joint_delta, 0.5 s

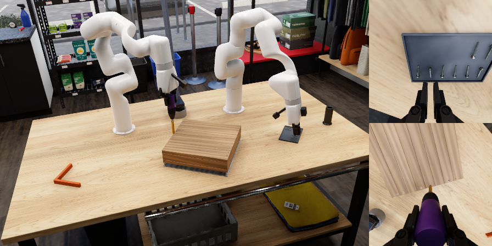R joints 25 -25 9 132 5 67 -8, 366 -110 286, 8 6 -99, 64 -77 0, 36. L joints -15 9 -7 142 -14 18 -139, 476 496 56, 14 16 -98, -75 66 0, 9. Camera 1753 -376 946, -85 20 -49, 26 96 -6

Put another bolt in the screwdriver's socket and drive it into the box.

R500500501522501478499464 L500500500500499500501501
